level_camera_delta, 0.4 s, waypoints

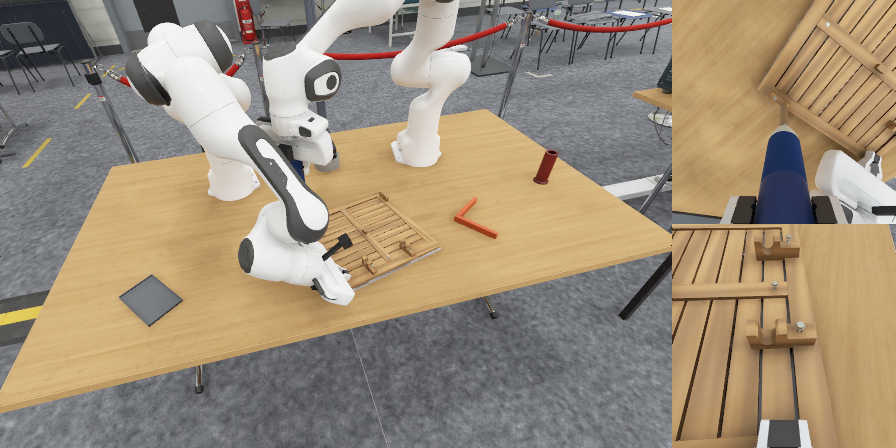R -11 674 579, 71 63 33, 43 -1 -90, 0. L -124 467 768, 0 100 0, 90 0 -45, 33. Camera 1467, -3 65 76, 100 5 0

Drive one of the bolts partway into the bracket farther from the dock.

R499507503501500501501 L501503500499501500467
